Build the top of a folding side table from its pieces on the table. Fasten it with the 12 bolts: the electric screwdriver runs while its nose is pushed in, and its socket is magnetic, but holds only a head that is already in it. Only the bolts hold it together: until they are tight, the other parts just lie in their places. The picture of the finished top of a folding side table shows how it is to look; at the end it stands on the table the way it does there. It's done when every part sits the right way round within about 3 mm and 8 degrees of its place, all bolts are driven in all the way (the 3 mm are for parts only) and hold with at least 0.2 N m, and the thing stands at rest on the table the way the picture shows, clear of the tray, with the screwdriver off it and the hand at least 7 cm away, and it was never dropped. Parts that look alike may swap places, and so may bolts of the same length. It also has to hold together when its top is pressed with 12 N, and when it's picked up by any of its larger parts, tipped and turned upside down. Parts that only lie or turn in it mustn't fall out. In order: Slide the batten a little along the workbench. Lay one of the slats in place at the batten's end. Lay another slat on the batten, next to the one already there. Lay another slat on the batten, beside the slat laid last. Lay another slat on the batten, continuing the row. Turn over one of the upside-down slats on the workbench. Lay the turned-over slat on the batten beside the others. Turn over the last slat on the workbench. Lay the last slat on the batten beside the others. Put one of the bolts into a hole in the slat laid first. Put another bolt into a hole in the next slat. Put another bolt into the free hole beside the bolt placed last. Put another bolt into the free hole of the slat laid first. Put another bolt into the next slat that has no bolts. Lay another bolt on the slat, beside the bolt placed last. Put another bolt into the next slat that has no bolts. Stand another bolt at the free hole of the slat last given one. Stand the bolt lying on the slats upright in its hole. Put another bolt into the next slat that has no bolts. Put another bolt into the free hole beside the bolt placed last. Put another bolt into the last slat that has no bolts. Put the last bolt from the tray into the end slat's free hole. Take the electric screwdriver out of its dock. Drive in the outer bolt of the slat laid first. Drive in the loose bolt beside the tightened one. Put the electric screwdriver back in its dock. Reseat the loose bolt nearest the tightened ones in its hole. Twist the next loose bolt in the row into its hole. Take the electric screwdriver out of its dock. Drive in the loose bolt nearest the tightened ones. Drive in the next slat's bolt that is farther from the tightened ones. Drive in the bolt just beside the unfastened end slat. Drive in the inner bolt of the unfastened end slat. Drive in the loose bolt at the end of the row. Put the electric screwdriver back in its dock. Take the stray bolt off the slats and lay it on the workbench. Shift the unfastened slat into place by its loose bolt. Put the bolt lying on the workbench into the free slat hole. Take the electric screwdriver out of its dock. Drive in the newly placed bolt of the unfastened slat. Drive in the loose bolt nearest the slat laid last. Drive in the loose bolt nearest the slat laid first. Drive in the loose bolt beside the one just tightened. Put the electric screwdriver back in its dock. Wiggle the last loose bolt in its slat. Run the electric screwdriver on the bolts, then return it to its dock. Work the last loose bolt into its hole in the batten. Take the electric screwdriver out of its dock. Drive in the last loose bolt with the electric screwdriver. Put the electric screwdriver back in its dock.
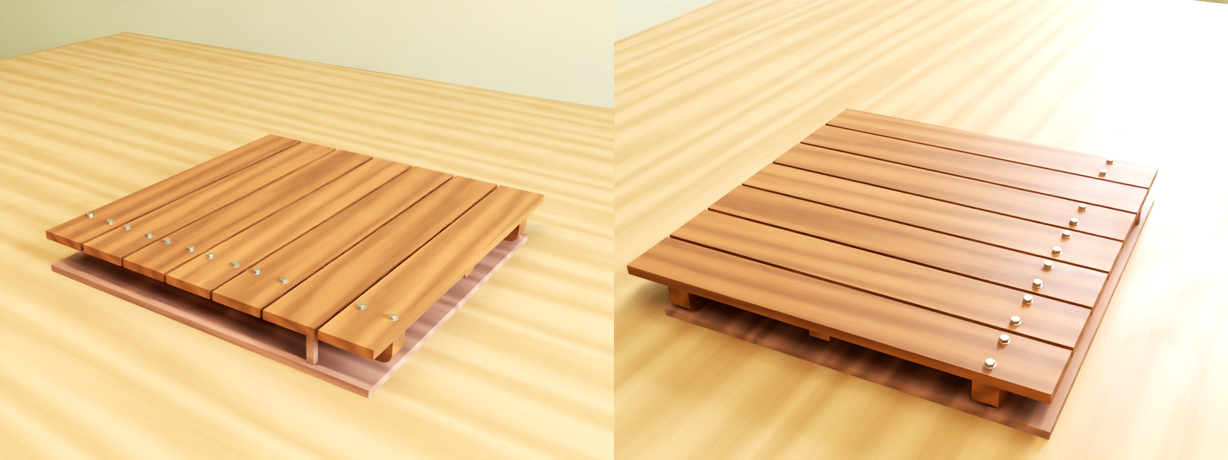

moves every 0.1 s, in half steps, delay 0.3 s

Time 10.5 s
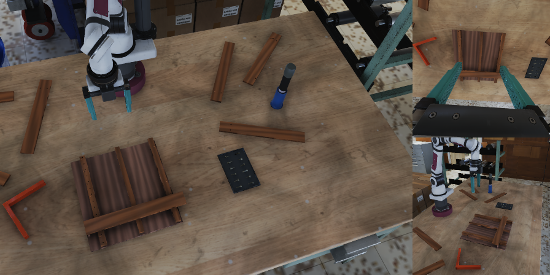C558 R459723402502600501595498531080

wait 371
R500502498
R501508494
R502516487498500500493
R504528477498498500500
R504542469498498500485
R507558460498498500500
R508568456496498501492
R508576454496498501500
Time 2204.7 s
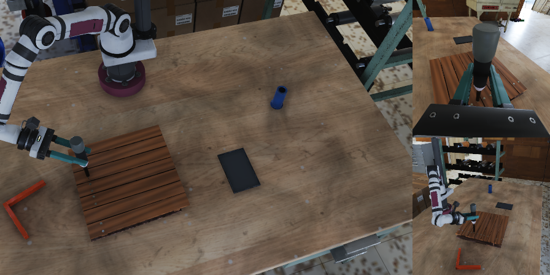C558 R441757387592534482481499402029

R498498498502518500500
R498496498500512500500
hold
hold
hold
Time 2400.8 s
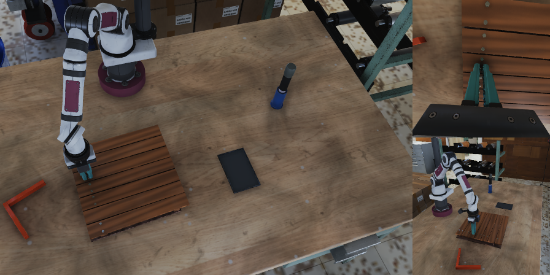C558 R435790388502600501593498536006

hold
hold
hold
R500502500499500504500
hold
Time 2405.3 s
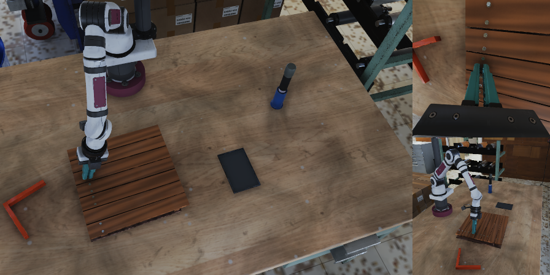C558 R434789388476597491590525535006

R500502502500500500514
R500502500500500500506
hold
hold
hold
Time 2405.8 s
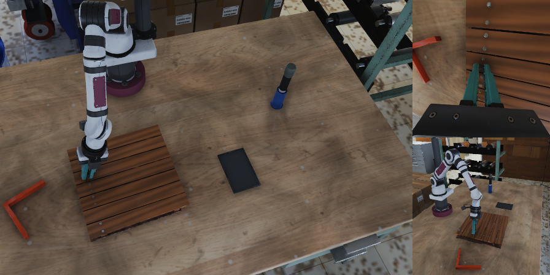C558 R434789387476597491590526535018

hold
hold
hold
hold
hold
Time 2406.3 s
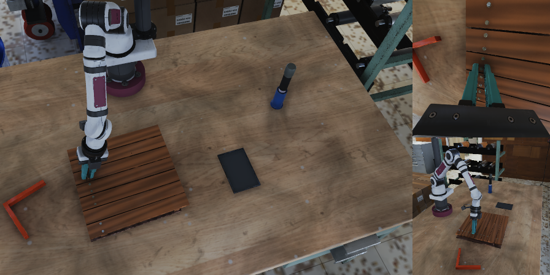C558 R434789388476597491590525535012

hold
hold
R500502502502500498500
R500500502504500491500
R500500502505500485500
R500500498507500481500
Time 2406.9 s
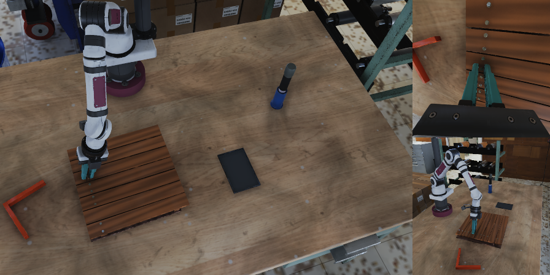C558 R434789388477597491590525535012

R500500498509500480500
R500500500508500478500
R500500500505500483500
hold
hold
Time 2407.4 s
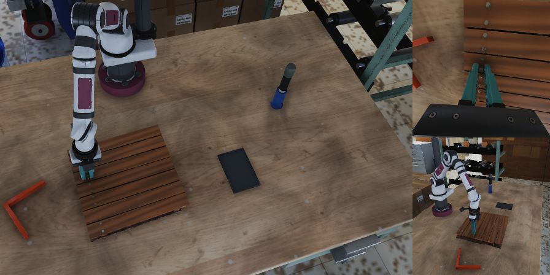C558 R435789388494600498593506536012

hold
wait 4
R500500500502500498500
R500500500503500493503
R500502500503500493500
R500504500501500494500
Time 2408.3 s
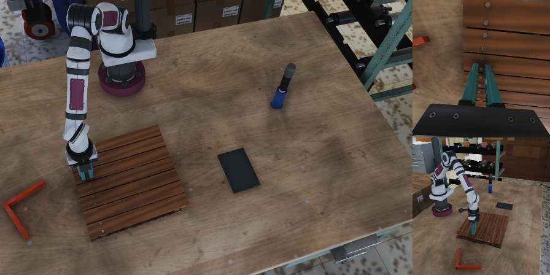C558 R435789388498600500593502536012

R500504500499500496496
hold
hold
R500500500
hold
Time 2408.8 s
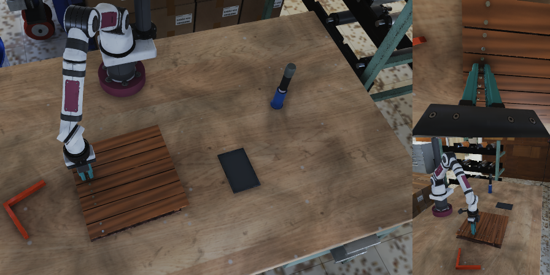C558 R435790388502600501593498536011

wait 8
R500500500502500500489
hold
hold
hold
hold
hold
hold
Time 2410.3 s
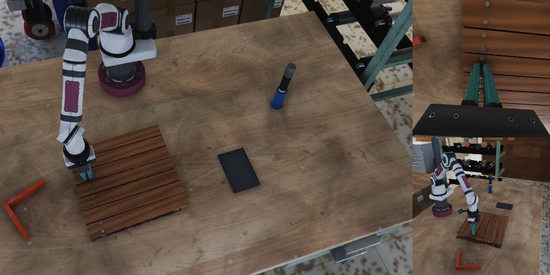C558 R435790388502600501593497536006

hold
hold
hold
hold
hold
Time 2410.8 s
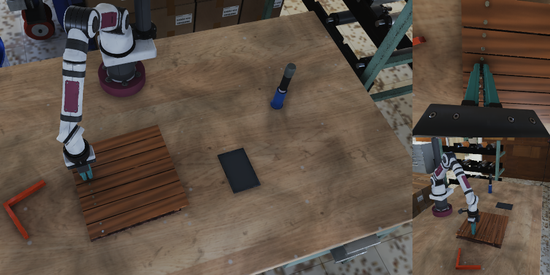C558 R435790388503600501593497536006

hold
hold
R500502500501500496500
hold
R500502498501500496500
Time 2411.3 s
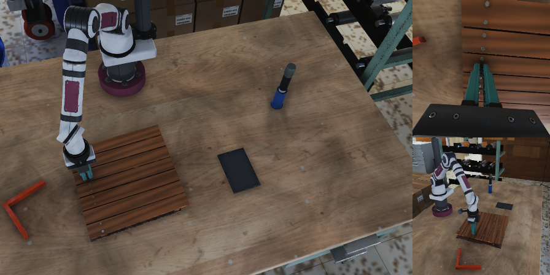C558 R435790388503600501593497536006

R500502498501500496500
R500504500501500496500
R500504498501500496500
R500504498503500493500
R500504498503500493500
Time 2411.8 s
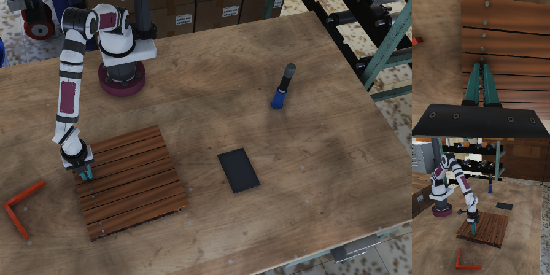C558 R435790388507600503593492536006

R500504498501500494500
R500506498501500494500
R500506498501500496500
R500508498501500494500
R500508500503500493500
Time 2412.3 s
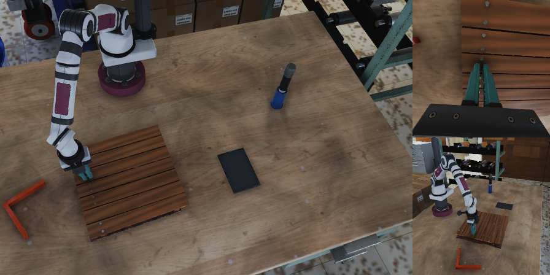C558 R435790388512599505592487536006

R500508500503500493500
R500510500503500493500
R500510500503500493500
R500510498503500493500
R500510498503500493500
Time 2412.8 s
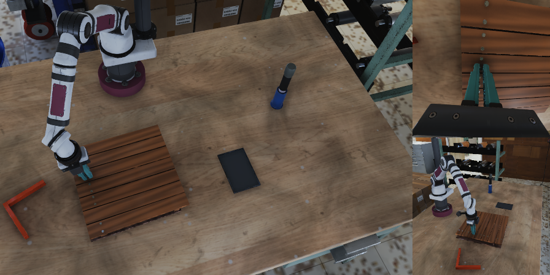C558 R435790388517598507592482535006

R500510500501500494500
R500510500501500494500
R500510500503500493500
R500510498503500493500
R500510498501500494500
